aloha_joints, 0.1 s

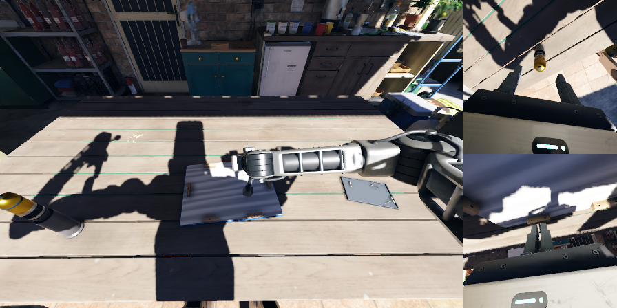R joints 72 27 -102 107 -157 72 -89, 492 -42 44, 68 10 -73, -13 99 1, 6. L joints 124 105 -98 120 -85 115 -27, 257 460 241, -1 0 -100, -69 -72 0, 68. Torso joints 367. Base. Head 1 47. Camera 120 1 479, 68 1 -73, 2 -100 0
[2.161, 1.831, -1.717, 2.091, -1.486, 2.015, -0.471, 0.62, 1.250, 0.464, -1.772, 1.876, -2.736, 1.252, -1.554, 0.05, 0.367, 0.000, 0.000, 0.000, 0.016, 0.821]

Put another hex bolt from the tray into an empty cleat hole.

[2.162, 1.831, -1.717, 2.091, -1.486, 2.015, -0.471, 0.62, 1.244, 0.462, -1.776, 1.869, -2.744, 1.247, -1.550, 0.00, 0.367, 0.000, 0.000, 0.000, 0.016, 0.819]
